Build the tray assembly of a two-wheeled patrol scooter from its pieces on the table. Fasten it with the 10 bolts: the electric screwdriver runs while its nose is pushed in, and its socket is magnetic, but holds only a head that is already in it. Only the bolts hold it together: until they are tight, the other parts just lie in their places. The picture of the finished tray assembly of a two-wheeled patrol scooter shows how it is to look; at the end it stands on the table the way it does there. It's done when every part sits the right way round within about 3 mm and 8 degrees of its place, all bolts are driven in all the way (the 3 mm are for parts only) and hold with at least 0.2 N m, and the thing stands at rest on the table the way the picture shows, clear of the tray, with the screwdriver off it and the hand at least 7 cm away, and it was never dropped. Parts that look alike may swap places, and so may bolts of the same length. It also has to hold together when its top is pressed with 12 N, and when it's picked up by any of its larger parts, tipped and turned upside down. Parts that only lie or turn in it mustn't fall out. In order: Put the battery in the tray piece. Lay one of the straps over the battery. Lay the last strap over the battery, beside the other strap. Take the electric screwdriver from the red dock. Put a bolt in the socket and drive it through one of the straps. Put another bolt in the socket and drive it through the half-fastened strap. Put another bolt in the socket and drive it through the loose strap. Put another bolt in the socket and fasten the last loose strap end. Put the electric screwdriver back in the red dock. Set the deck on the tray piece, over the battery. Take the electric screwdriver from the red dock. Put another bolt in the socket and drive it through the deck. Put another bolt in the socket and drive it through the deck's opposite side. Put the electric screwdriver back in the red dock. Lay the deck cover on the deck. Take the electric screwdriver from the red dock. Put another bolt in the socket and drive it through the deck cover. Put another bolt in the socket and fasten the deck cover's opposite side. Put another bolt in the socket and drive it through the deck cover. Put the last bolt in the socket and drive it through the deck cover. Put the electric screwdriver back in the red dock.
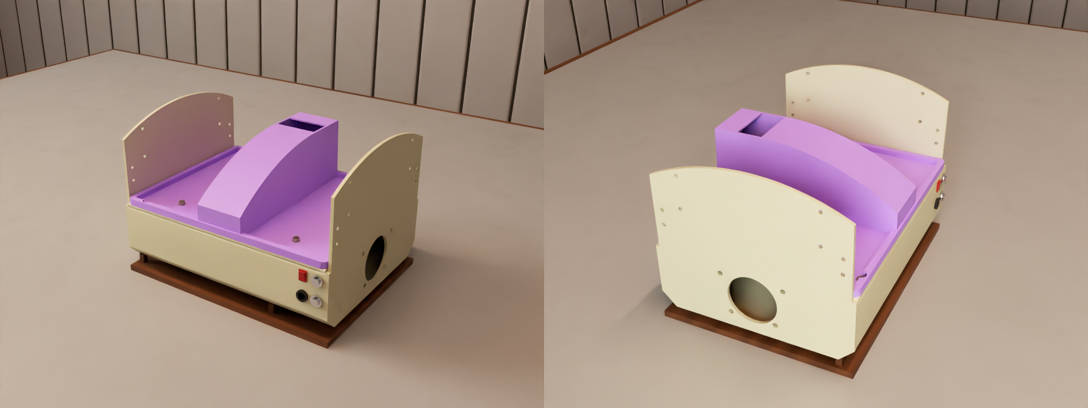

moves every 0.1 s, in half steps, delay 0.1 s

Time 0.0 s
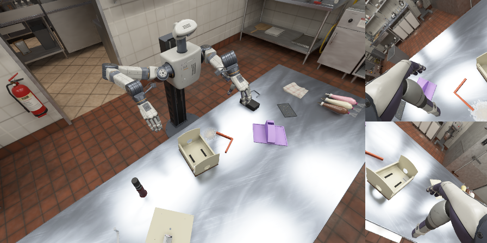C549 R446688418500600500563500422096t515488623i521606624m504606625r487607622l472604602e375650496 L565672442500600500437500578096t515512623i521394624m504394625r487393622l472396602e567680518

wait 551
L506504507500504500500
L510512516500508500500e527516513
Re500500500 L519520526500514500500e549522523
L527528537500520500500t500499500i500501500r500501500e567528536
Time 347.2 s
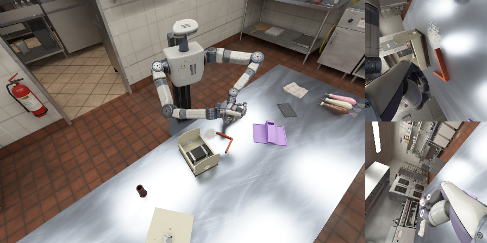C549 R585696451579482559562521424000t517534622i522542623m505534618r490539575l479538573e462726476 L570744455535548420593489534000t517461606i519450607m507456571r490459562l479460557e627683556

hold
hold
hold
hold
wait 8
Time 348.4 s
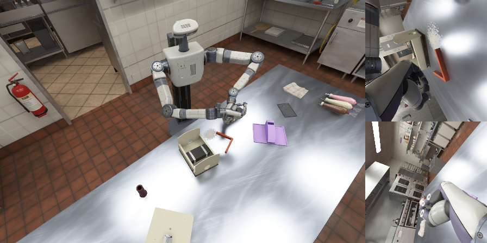C549 R585696451579482559562521424000t517534622i522542623m505534618r490539575l479538573e462726476 L570744455535548420593489534000t517461606i519450607m507456571r490459562l479460557e627683556

hold
hold
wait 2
Rt504519493
hold
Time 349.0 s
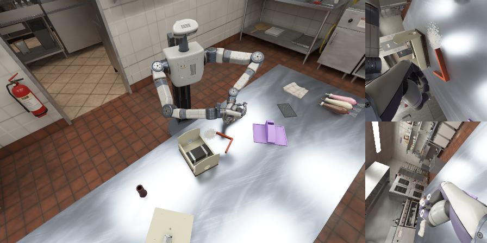C549 R585696451579482559562521424000t517534622i522542623m505534618r490539575l479538573e462726476 L570744455535548420593489534000t517461606i519450607m507456571r490459562l479460557e627683556

hold
Rt505519493
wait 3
R500498500t505515495i495488493m500500501 L499500502t501497498i501502499
R501494498t504511497i496489494m500502502 L498500504t501495497i501504498m500500498r499500498l500500498
R497490496t504508498i496491495m500503502 L497500507t501495497
R486486491497500501500t504506499i497492496m500504502 L497500512t501497499i500501499m500500499r499500500l500500499
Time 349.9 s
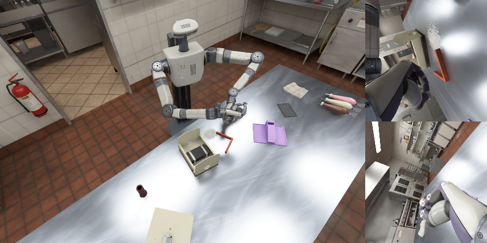C549 R585695451579482559562521424000t517533622i522542623m505535619r490539575l479538573e462726476 L569744456535548420593489534000t517461606i520450607m507456570r490459561l479460556e627683556

R472484485496500500500t503505499m501504502 L496500514501498503500t500503500i498493501m500500504r500501503l500500502
R455486479494500499500t503505499i497494497 L489502508501494507500t500506501i498489501m500500505r501502504l500500502
R441490475492500498500t503505499i498495497 L484502501504490511500
R421494470491500500500t503505499m500501501 L478504490506486516500r500500502l500500502
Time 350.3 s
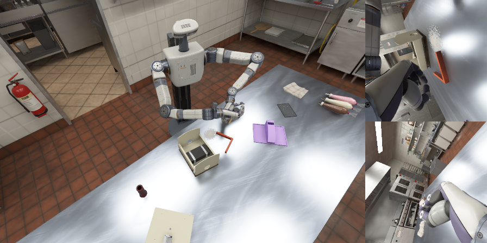C549 R578693447579484560562518424000t517531623i522541622m505540621r490539575l479538573e458725475 L568744458536550421593492537000t517464606i518442608m507457573r490461564l478460557e627684557

R408498466489500499500i499496498m500501501 L475504477505482522500r500499502l500501503
R401502462487500499500t502505499i501497499 L476506467507476528500
R402508463487500499500t502504499e436512505 L475506459508472530500
R402510463489500499500i499496498 L475506455509472533500
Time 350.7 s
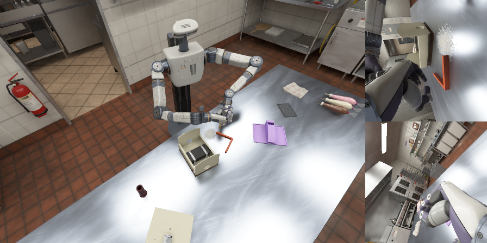C549 R556693438579488560561510422000t518531623i522543623m505540622r490539575l479537573e442729475 L562746451538562431584508553003t517466607i518439608m507456574r490460566l478461560e623689549

R400510464489498499500i498495497 L475504455509472533500
R400506464487498499500i498495498 L477504456507472532500
R402502460487500499500 L476506453507472532500
R403502461487500499500e452496504 L476508453509474533500e469520457
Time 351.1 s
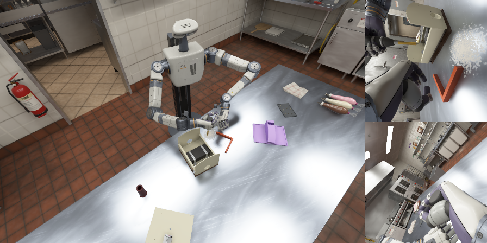C549 R536695431579492561562504421000t518530623i522542622m505540622r490539575l479538573e432731477 L557748443535574442570521569003t517466607i518439608m507456574r490460566l478461560e619694541

R403504461487498499500i499496498m500501500 L476510453509472533500
R406508465489498499500 L477508454507472532500
R413514468489500499500 L475508455507472532500
R430522474491500500500 L477508454507472532500
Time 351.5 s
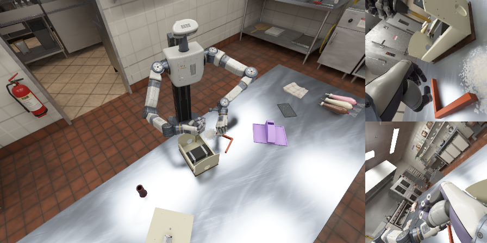C549 R514698422579496562562496421000t518530623i523541622m505541622r490539575l479537573e421730479 L551750432524586455544531584003t517466607i518439608m507456574r490460566l478461560e610700530

R449532481494500499500 L477508454509472533500
R468540489496500500500 L479508455509472533500
R480546495 L479510455507472532500e460518468
R492546498497498501500 L480508458507474532500
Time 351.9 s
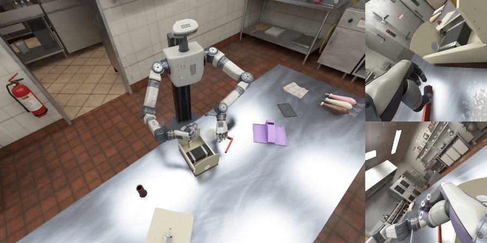C549 R506705419579498561561493421000t518530623i523541622m505541622r490539575l479537573e419732480 L546753423512593464520533592003t517466607i518439608m507456574r490460566l478461560e603704525

R500544500 L482506463506476529500
R502538501 L483506470506478525500
R502532501e499506506 L485506475505482518500
R500520500 L491504482503488512500
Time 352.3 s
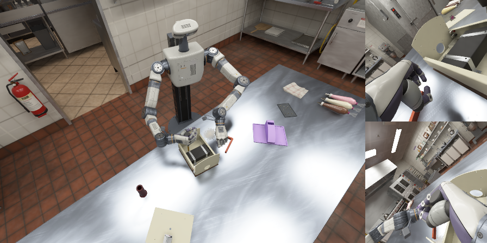C549 R505714419578498562562492422000t518530623i523541622m505541622r490539575l479537573e421735482 L542754416498595470497530595003t517466607i518439608m507456574r490460566l478461560e595708519

R498510499 L496502489501494507500
R500504500 L498500495
hold
hold
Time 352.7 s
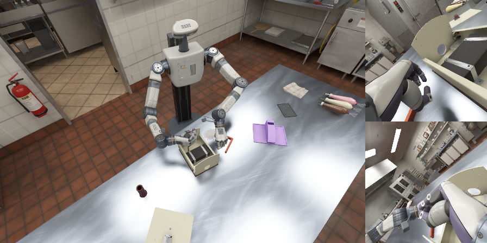C549 R505717419578498562562492422000t518530623i523541622m505541622r490539575l479537573e421735483 L541755414495596471492528595003t517466607i518439608m507456574r490460566l478461560e592709517

Rt501504499
hold
hold
Ri498497499
hold
hold
Rt501504500
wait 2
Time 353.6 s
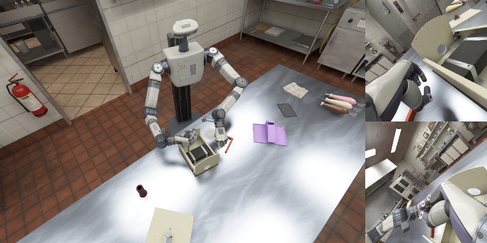C549 R505717419578498562562492422000t518530623i522542623m505541622r490539575l479538573e421735482 L541755414495596471492529595003t517466607i518439608m507456574r490460566l478461560e592709517

Rt501505499
Ri499497499
hold
hold
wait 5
